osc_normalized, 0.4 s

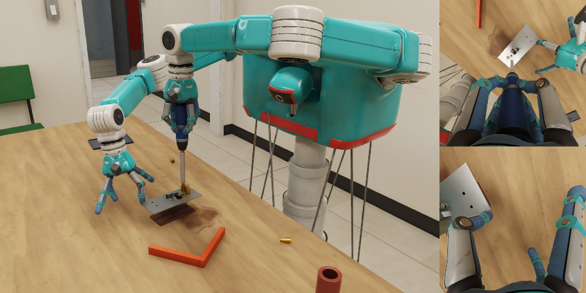R 556 -127 798, -8 21 -97, 34 -91 -23, 86, tips 0 -50 122, 96 0 109, 0 49 124, -96 0 109. L 426 -62 982, 1 -1 -100, 100 0 1, 20, tips 0 16 122, 18 0 122, 0 -18 121, -16 0 122. Base. Camera 912 726 1315, -56 -73 -38, -79 61 1

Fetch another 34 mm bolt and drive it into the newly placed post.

[0.002, 0.000, 0.002, 0.000, 0.000, 0.000, -0.40, 0.000, -0.002, 0.007, 0.000, 0.000, 0.000, 0.000, 0.000, 0.000, 0.000, 0.000, 0.000, 0.003, 0.001, 0.039, 0.000, 0.000, 0.000, 0.93, 0.000, 0.000, 0.000, 0.000, 0.000, 0.000, 0.000, 0.000, 0.000, 0.000, 0.000, 0.000, 0.000, 0.000, 0.000]
